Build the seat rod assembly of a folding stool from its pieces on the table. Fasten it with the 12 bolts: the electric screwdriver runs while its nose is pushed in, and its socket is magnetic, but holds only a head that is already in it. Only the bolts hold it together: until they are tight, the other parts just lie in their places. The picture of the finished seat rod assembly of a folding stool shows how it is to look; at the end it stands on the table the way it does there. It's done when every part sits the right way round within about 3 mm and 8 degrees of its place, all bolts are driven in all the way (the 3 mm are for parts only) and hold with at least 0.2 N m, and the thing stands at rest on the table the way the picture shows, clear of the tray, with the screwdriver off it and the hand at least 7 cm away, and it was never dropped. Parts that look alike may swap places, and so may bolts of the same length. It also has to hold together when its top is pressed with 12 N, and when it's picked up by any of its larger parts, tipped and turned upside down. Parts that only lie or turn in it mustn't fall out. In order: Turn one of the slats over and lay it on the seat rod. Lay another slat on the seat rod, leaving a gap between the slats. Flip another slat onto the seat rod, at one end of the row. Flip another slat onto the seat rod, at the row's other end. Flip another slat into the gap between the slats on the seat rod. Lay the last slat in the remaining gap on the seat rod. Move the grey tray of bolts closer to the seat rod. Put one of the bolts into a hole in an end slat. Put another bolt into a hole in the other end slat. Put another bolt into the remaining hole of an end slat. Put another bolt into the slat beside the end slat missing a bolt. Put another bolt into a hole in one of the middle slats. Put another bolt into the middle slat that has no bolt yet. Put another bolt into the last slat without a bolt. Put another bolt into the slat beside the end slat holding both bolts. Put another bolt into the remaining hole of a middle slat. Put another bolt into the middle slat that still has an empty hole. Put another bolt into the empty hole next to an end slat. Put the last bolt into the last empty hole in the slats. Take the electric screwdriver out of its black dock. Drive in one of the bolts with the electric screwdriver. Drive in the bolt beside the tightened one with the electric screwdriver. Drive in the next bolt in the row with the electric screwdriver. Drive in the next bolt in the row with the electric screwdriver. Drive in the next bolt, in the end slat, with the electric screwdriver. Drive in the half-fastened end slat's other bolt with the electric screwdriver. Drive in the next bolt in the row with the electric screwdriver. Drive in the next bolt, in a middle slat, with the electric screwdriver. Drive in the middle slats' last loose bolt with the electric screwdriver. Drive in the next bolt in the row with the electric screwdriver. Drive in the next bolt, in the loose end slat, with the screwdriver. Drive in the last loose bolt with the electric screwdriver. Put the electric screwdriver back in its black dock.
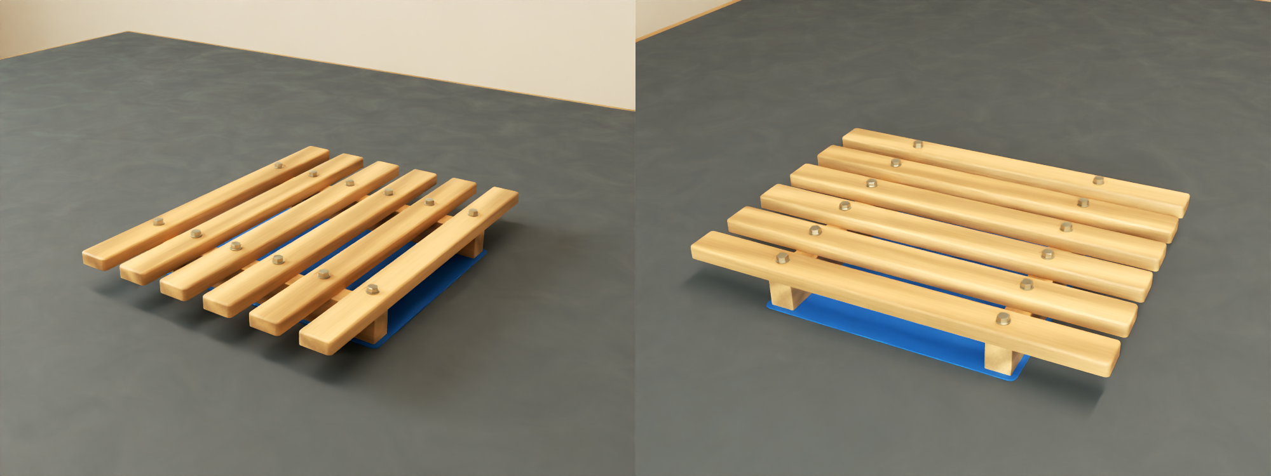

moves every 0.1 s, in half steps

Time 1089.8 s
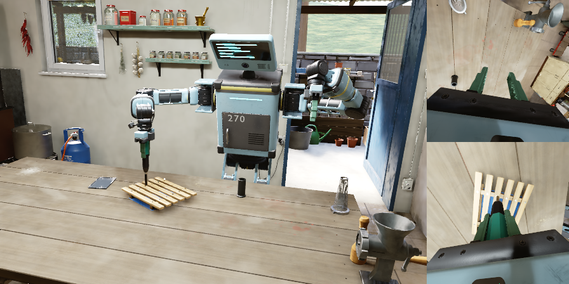C515 R422627631500600500531500595029e408566706 L605568587490591459478458412044e670560634

R498484498
R502476500e500486498
R506472497
R508478497
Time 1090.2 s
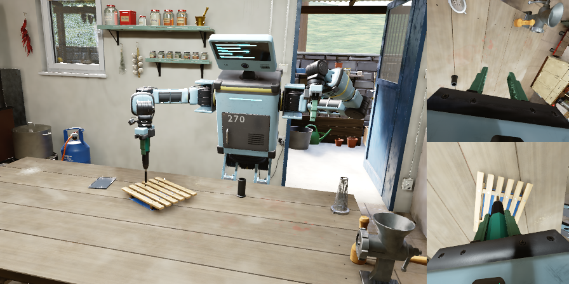C515 R422622631500600500531500595029e408564707 L605568587490591459478458412044e670560634

R508486497
R508494497
R506500497
R502504500
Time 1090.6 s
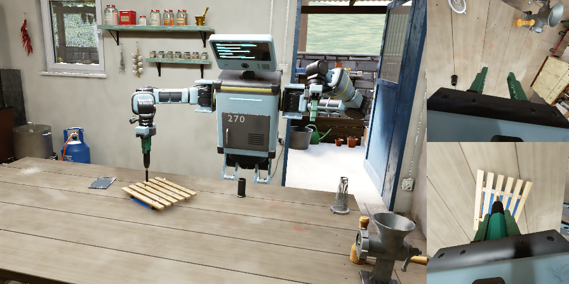C515 R423621630500600500531500595029e408564706 L605568587490591459478458412044e670560634

hold
R500502502
hold
R500500500
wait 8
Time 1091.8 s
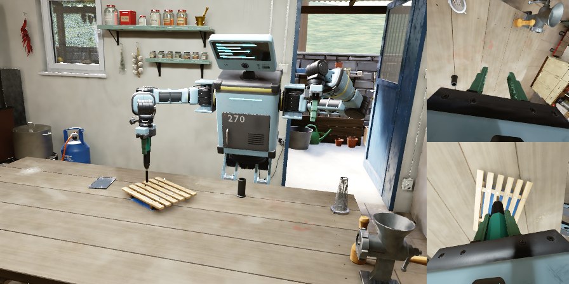C515 R423622630500600500531500595029e408564706 L605568587490591459478458412044e670560634

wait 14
R498500500
R496502503
R492508503
R490512503
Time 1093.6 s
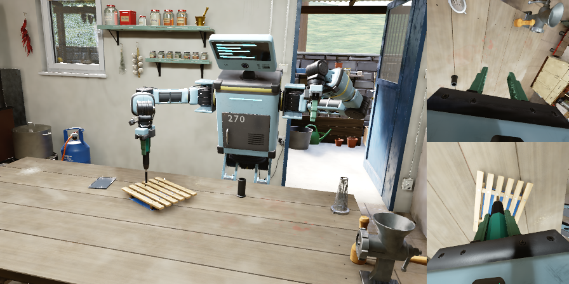C515 R422624631500600500531500595029e408565706 L605568587490591459478458412044e670560634

R491510505
R492506503
hold
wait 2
R500498502
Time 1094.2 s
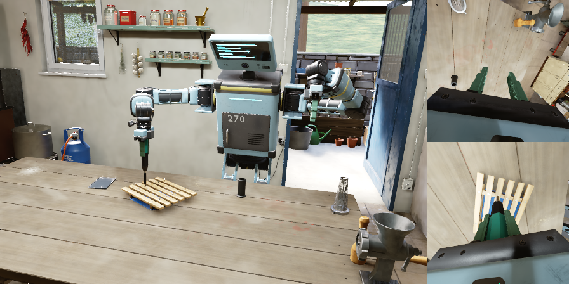C515 R421625631500600500531500595029e408565707 L605568587490591459478458412044e670560634

hold
hold
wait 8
R500502500
R500504500
